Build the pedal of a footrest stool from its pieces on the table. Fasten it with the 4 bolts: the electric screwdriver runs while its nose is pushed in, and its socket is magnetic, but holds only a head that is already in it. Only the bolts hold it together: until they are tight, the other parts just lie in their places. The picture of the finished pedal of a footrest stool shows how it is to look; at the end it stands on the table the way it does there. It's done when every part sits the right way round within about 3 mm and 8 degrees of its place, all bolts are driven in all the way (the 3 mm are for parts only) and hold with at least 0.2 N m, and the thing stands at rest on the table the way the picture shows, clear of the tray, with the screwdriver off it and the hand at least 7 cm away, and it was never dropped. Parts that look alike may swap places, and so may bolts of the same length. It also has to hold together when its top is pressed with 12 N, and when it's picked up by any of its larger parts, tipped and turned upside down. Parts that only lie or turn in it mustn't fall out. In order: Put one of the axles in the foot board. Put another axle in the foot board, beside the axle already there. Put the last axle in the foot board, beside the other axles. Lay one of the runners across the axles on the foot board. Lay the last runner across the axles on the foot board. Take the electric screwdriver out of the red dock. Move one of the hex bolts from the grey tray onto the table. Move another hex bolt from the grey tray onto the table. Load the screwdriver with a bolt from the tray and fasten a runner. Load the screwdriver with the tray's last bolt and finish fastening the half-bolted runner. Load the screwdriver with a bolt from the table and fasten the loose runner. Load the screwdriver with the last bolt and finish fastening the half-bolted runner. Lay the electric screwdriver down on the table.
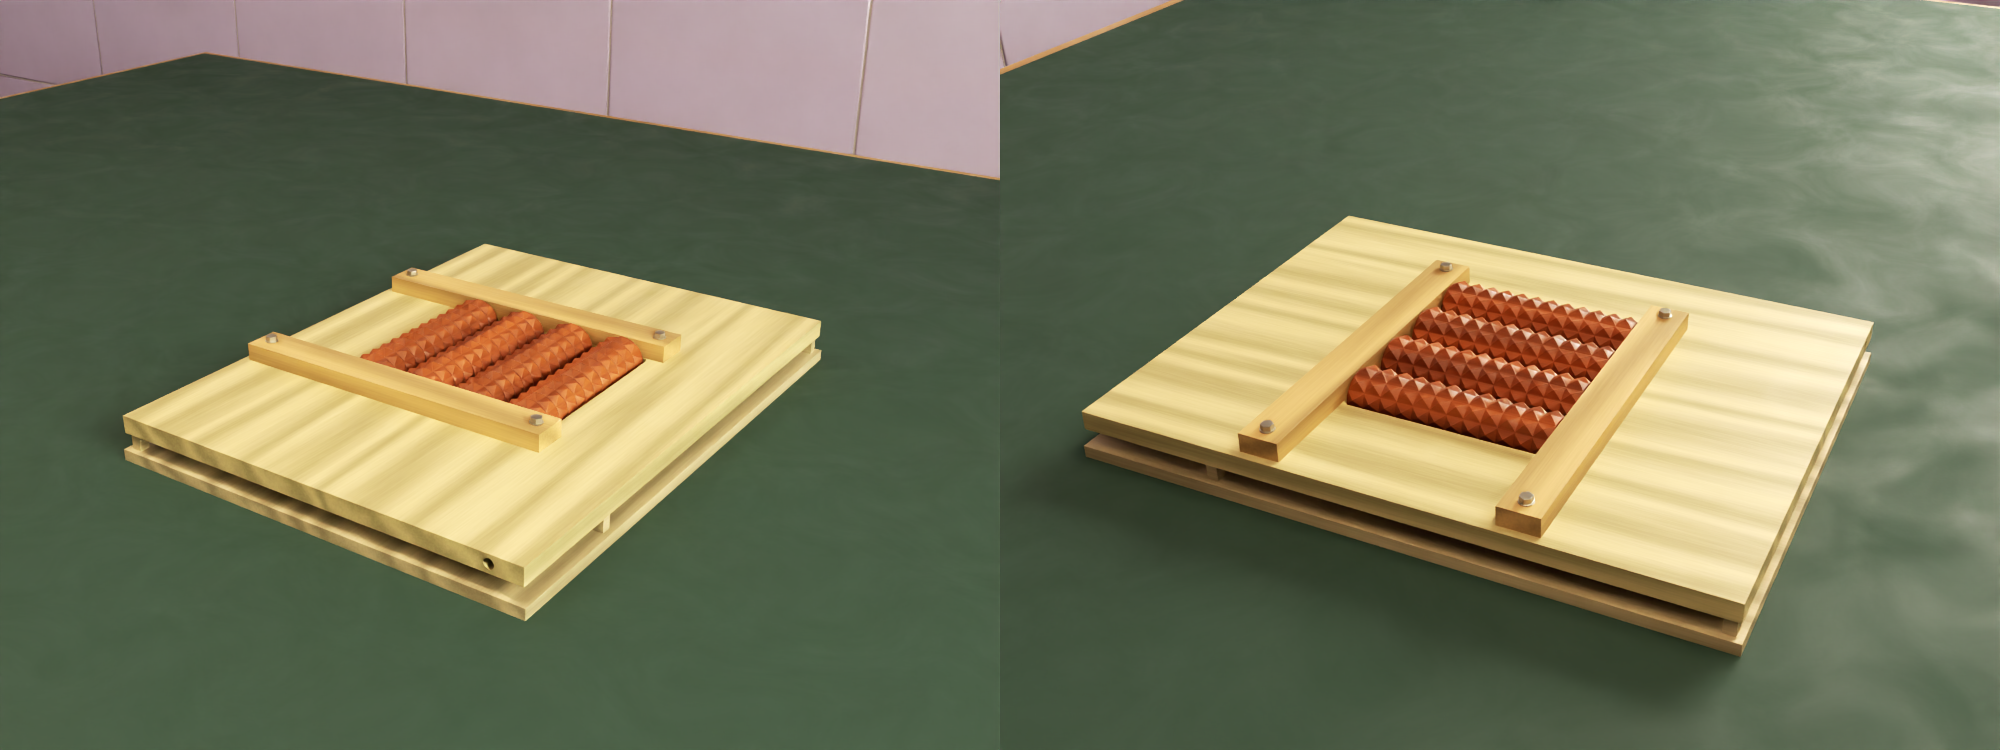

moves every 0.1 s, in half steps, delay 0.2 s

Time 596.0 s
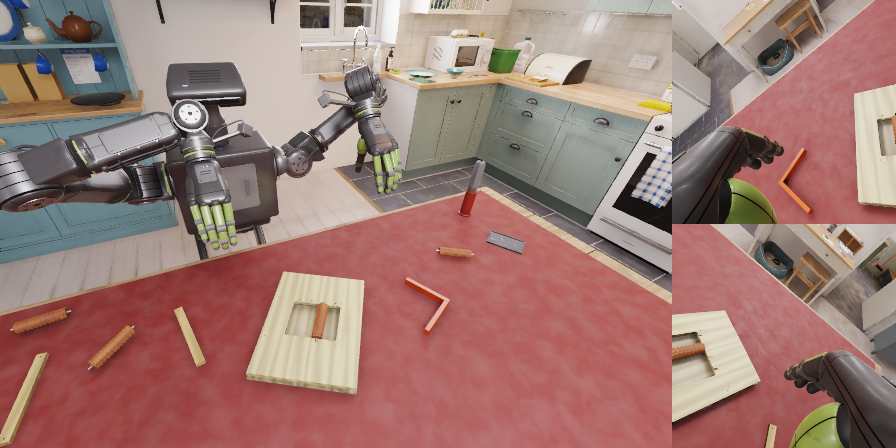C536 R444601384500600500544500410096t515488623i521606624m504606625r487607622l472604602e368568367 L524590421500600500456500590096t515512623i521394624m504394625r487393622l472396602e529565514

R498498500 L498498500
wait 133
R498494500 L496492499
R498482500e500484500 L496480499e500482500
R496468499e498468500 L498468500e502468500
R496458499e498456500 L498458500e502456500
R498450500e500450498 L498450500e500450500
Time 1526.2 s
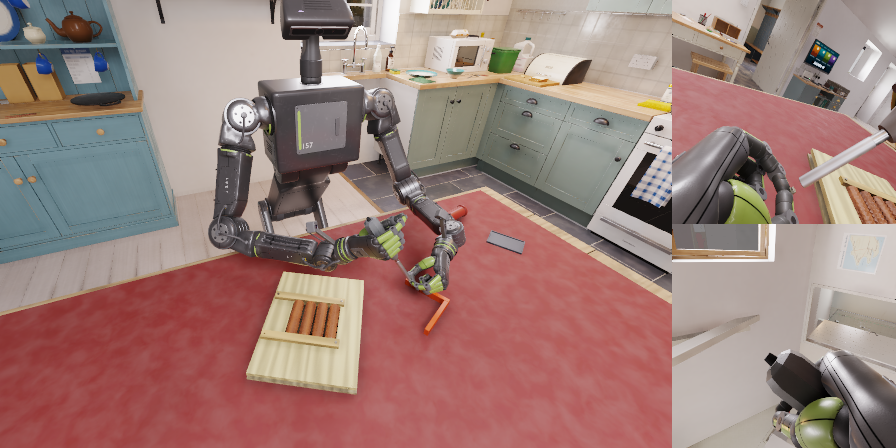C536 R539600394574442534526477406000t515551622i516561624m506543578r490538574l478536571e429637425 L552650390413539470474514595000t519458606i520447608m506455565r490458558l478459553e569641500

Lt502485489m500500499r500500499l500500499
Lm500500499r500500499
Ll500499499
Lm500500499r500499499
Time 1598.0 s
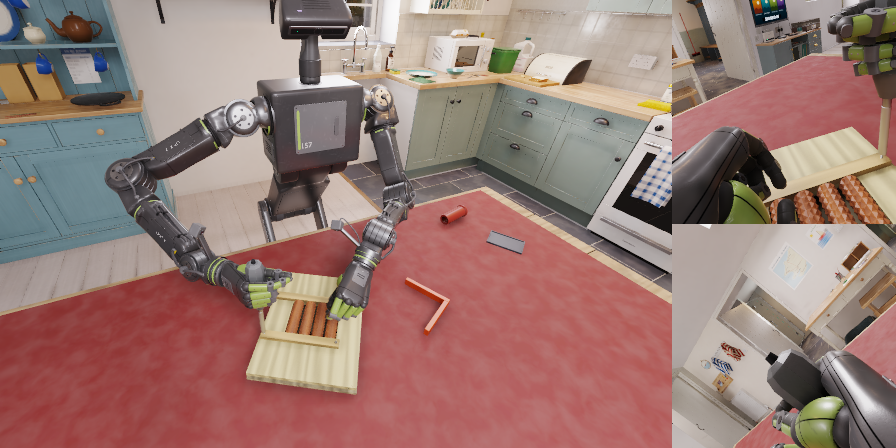C536 R478617364598494519519491402000t515551623i516560624m506543578r490538574l478536571e375597425 L500651368450586485508521597003t517466607i518440608m507457575r490460566l479461559e555630468

R495496497
hold
R496500501
R496502499
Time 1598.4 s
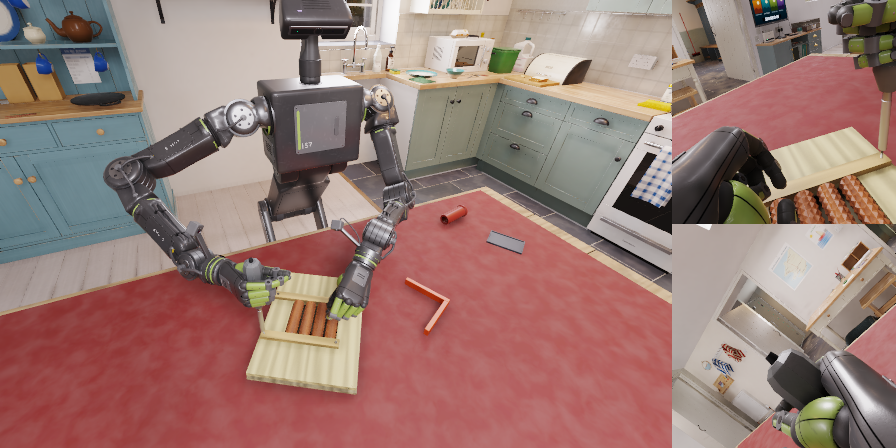C536 R477615363598493519519491402000t515551623i516560624m506543578r490538574l478536571e375596425 L500651368450586485508521597003t517466607i518440608m507457575r490460566l479461559e555630468

R498502500
R500500502495500507500
R499498504
R499498504
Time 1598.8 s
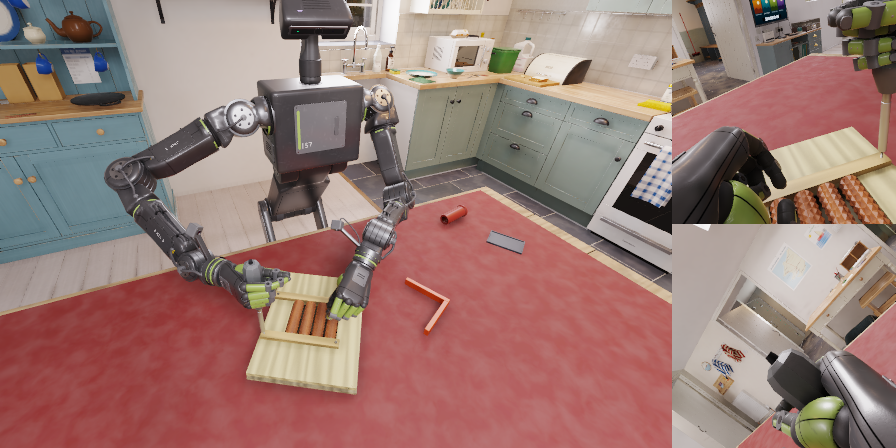C536 R477616363598493519518492402000t515551623i516560624m506543578r490538574l478536571e375597425 L500651368450586485508521597003t517466607i518440608m507457575r490460566l479461559e555630468

R497498504
R495500503
hold
R496498501
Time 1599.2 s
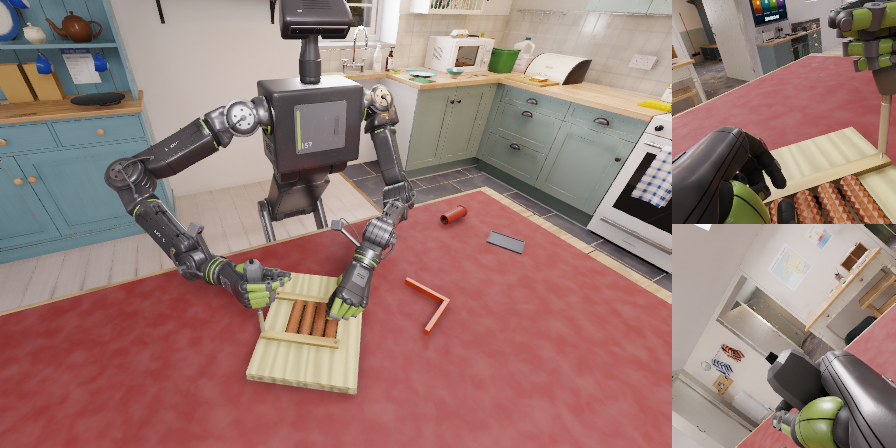C536 R477616363598493519518491402000t515551623i516560624m506543578r490538574l478536571e375597425 L500651368450586485508521597003t517466607i518440608m507457575r490460566l479461559e555630468

R496498499
R498498498
hold
R498500502
hold
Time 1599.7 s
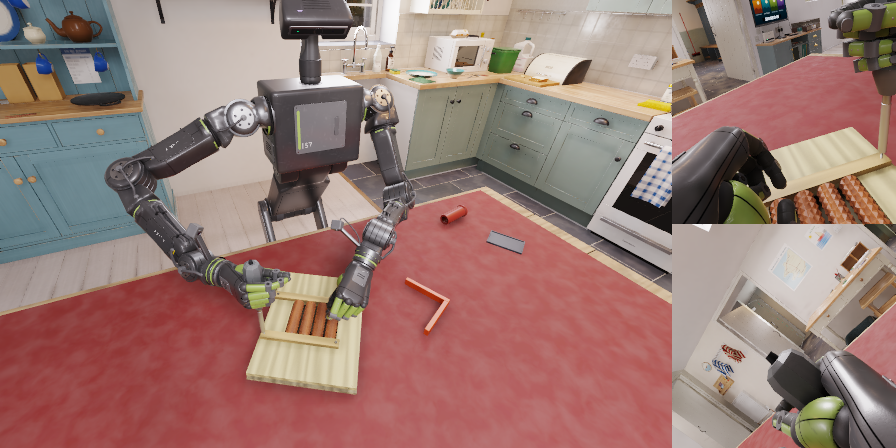C536 R477616363598493519518491402000t515551623i516560624m506543578r490538574l478536571e375597425 L500651368450586485508521597003t517466607i518440608m507457575r490460566l479461559e555630468

hold
hold
hold
hold
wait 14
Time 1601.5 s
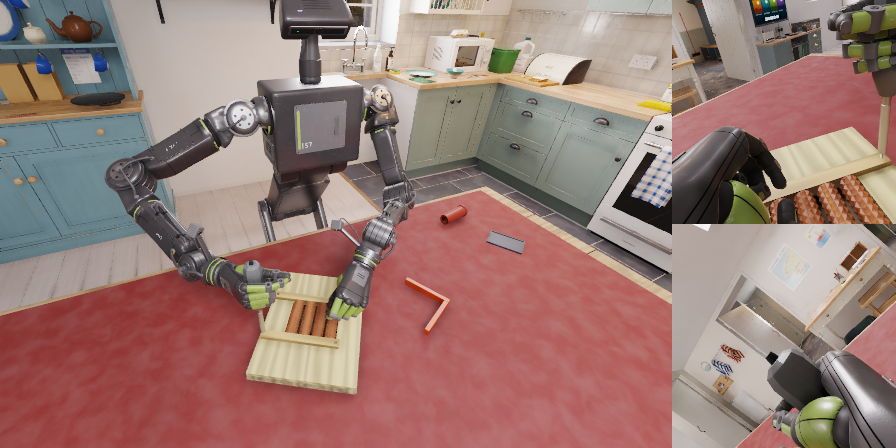C536 R477617363598493519518491402000t515551623i516560624m506543578r490538574l478536571e375597425 L500651368450586485508521597003t517466607i518440608m507457575r490460566l479461559e555630468

hold
hold
hold
hold
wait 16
